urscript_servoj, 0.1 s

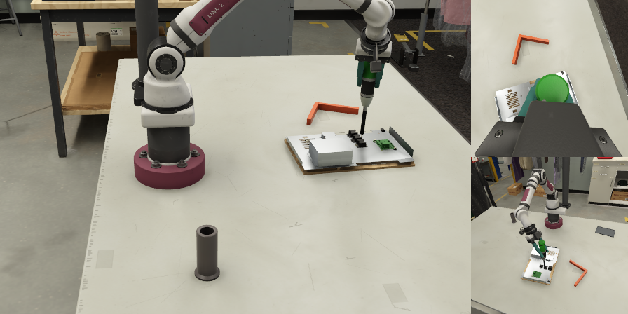R joints 0 40 79 17 65 -109, 512 118 936, 15 48 -86, 95 -30 0, 33. Camera 1 -1324 1496, 11 88 -47, 99 -11 2
servoj([-0.0035, 0.7047, 1.3848, 0.3013, 1.1406, -1.9036])
rq_move(149)

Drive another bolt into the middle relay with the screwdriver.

servoj([-0.0021, 0.7107, 1.3954, 0.3124, 1.1243, -1.9111])
rq_move(179)
